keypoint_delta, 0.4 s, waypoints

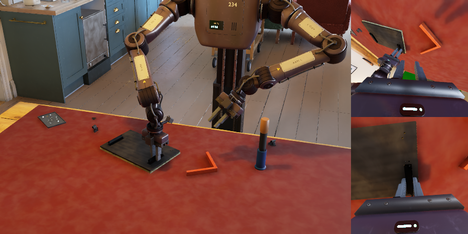R -90 967 1497, 0 100 -1, 77 0 -63, 17. L 155 822 1534, -67 71 -21, 63 39 -67, 27. Base. Camera 1007, 0 46 89, 100 1 0

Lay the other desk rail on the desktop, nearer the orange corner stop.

R504510508513500489487500511 L499499500501500500500501500 B500500500
